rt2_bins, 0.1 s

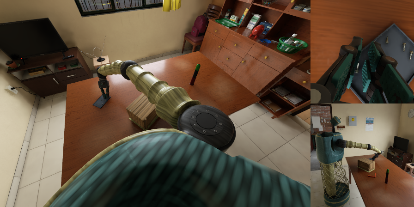R 865 -249 35, -54 45 -71, 63 77 1, 13. Base. Head -50 54. Camera 98 -56 816, 38 -45 -81, -76 -65 0

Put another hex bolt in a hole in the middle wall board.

0 128 128 127 128 128 128 225 128 128 128 128 128
